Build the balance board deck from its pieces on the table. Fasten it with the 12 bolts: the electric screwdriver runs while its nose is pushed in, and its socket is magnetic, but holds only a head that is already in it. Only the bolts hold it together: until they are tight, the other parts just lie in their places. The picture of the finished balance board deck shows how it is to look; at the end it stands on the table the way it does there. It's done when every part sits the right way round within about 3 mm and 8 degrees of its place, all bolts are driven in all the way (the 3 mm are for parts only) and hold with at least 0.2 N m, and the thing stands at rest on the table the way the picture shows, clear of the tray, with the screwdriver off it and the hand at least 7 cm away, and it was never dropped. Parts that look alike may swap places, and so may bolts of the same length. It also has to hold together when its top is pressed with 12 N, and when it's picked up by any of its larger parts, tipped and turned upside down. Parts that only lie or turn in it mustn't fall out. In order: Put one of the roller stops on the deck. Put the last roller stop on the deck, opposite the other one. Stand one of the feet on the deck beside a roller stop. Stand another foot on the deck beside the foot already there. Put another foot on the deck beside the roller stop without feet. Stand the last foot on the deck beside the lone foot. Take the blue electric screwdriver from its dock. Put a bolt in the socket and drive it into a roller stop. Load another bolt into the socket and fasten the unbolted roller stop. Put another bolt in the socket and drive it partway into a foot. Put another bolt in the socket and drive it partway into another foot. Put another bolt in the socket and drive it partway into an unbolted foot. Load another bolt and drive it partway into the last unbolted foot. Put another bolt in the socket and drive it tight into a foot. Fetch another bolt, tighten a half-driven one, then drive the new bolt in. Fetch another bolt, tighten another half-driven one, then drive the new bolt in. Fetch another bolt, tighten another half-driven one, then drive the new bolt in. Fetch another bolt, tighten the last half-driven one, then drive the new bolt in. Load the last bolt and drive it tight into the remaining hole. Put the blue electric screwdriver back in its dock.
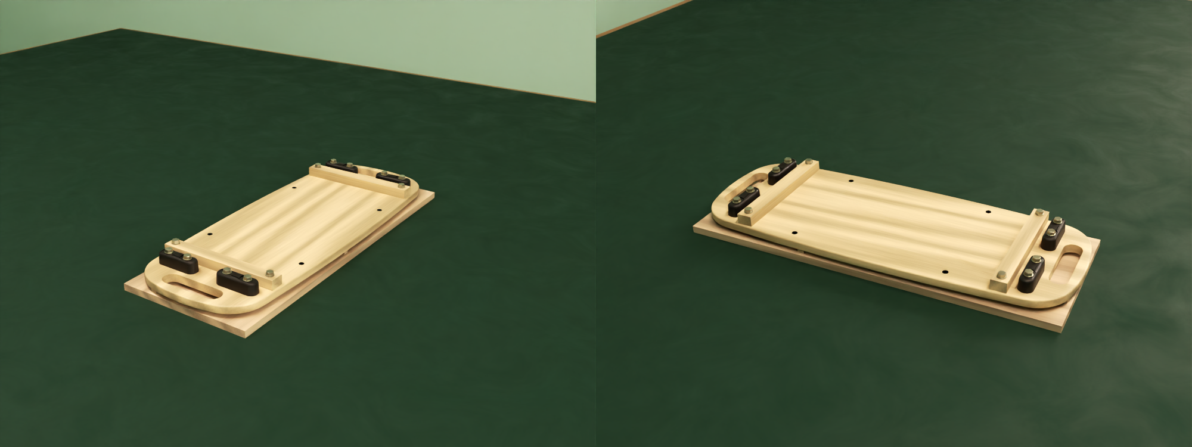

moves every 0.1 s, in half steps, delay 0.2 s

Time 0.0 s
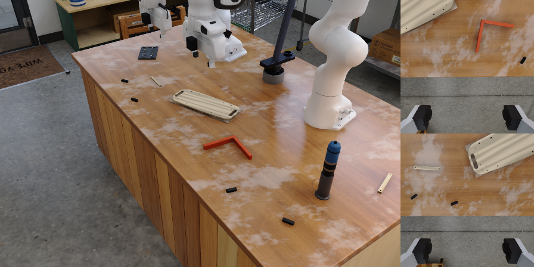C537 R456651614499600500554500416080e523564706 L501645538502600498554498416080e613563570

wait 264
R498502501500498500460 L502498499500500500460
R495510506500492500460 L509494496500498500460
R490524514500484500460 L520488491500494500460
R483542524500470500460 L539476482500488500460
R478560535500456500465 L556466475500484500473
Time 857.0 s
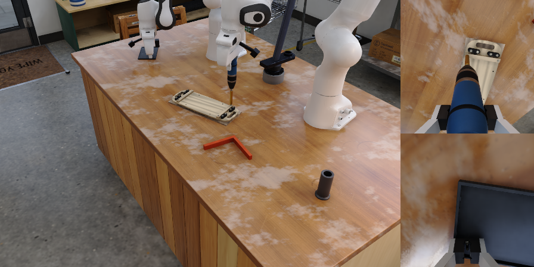C537 R431725718502599489490511599006e477577734 L529677590501600497455498411036e629563578

R498500511
R497500510
R496500508500500500504
hold
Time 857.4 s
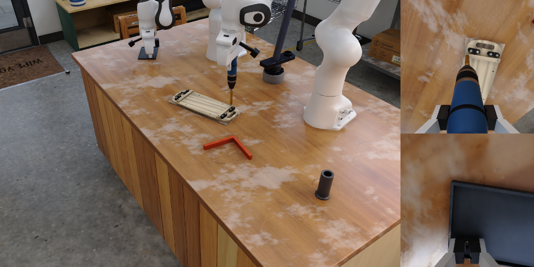C537 R430725719502599489490511599006e478577735 L529677590501600498455498411036e629563578

hold
R500496500
R500494500
R504490502504500499500
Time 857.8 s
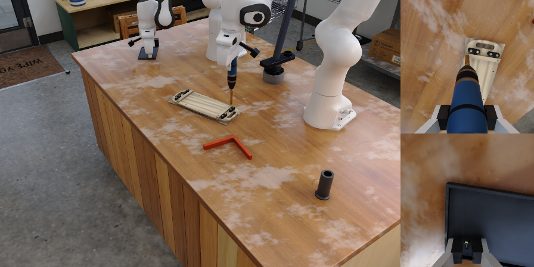C537 R430725720502599489490511599010e478577736 L529677590501600497455498411036e629563578

R511486502512500499500
R511482502514500500500
R510486500513500498500
R507492500509500499500
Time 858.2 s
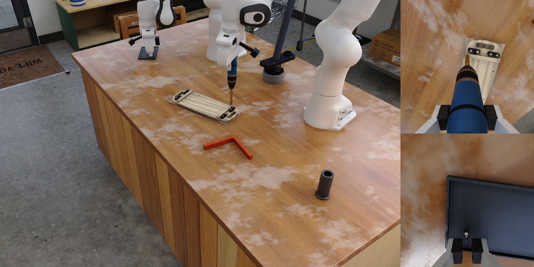C537 R431723720502600494490506599010e480575733 L529677590501600498455498411036e629563577

hold
hold
hold
hold
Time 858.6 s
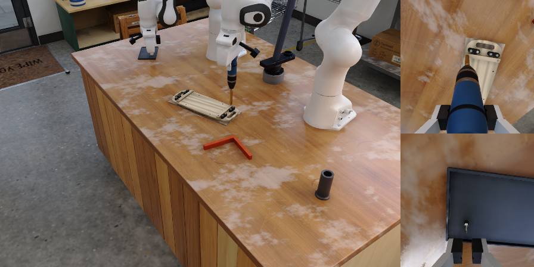C537 R432721720502600499490501600010e482573727 L529677590501600498455498411036e629563578

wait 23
R500502500 L500502500
R500508500500498500500 L500504500
R500514500500496500500 L500506500
R500516500500496500500 L500508500
R500514500
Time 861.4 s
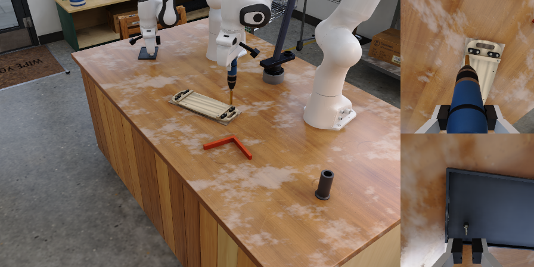C537 R432722720503600499489501599010e481574727 L529677590501600498455498411036e629563577

R500512500 L500506500
R499508498
L500506500
R500502500
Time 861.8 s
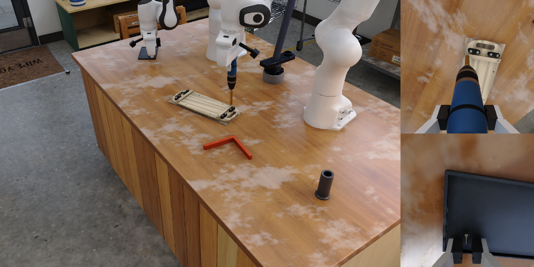C537 R432725720503600500488501599010e478576727 L529678590501600497455498411036e628563577

R500502500
hold
L500506500
hold
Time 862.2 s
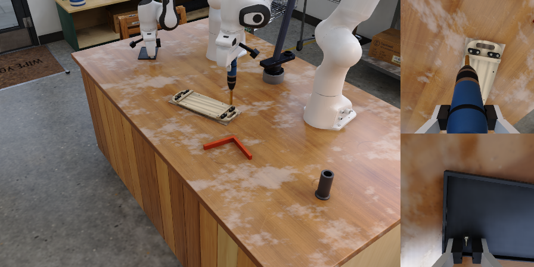C537 R432726720503600500488501599010e477576727 L529678590501600497455498411036e628563577

hold
hold
hold
hold
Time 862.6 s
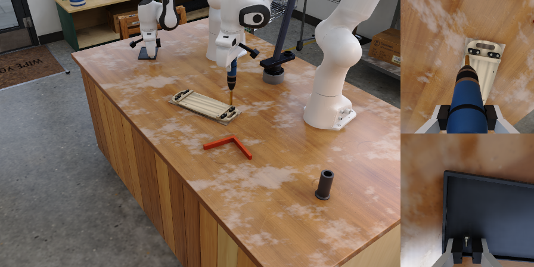C537 R432726720503600500488501599010e477576727 L529678590501600497455498411036e628563577

L500506500
hold
L502506499
hold
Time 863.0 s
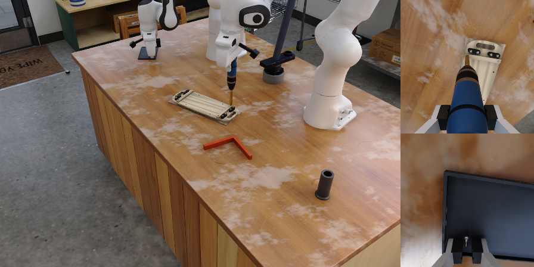C537 R432726720503600500488501599010e477576727 L529678590502600497455498411036e628563577

hold
L500506500
hold
hold
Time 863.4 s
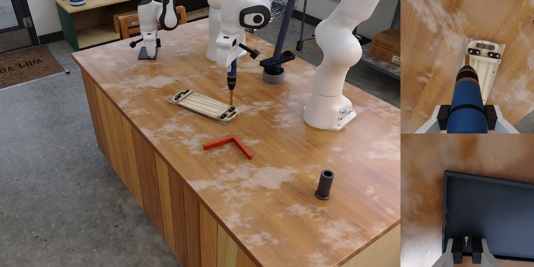C537 R432726720503600500488501599010e477576727 L529678590501600498455499411036e628563577

L500502500
L500498500
L500496500
L500496500
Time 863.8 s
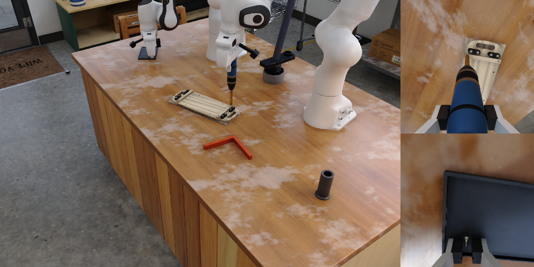C537 R432726720503600500488501599010e477576727 L529678590501600498455499411036e628563577

hold
hold
hold
hold
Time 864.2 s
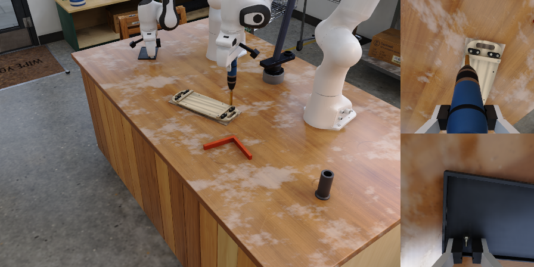C537 R432726720503600500488501599010e477576727 L529678590501600498455498411036e628563577

hold
hold
hold
hold
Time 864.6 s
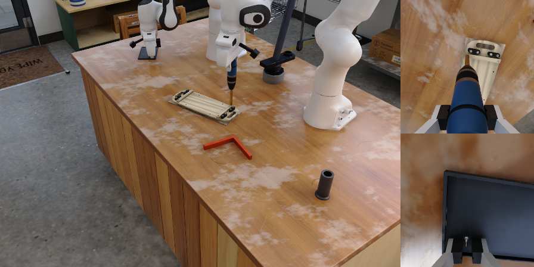C537 R432726720503600500488501599010e477576727 L529678590501600498455498411036e628563577

hold
hold
hold
hold
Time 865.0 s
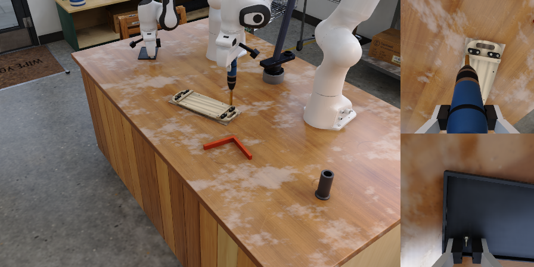C537 R432726720503600500488501599010e477576727 L529678590501600498455498411036e628563577

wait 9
R500500500500500500497 L500498500
L500500500
R500500500500500500490 L500502500
L500506500
L500508500
